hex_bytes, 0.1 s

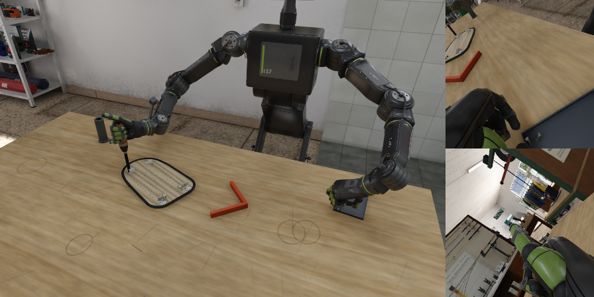R -378 525 916, -13 -17 -98, -99 -7 15, 0, tips 65 95 80, 22 32 66, 6 29 60, -10 26 58, -29 44 73. L 388 696 753, 7 99 14, 86 1 -51, 9, tips 17 -30 106, 18 -64 108, 6 -44 74, -10 -40 66, -22 -39 60. Base. Camera 728, 0 54 84, 100 0 0

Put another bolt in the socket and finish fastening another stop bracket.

82980B81A8057D2805FFF8008008008008008008008008008008008008008008007F97FD801800800800E6F800800800800800800800800800800800800800800800800800800
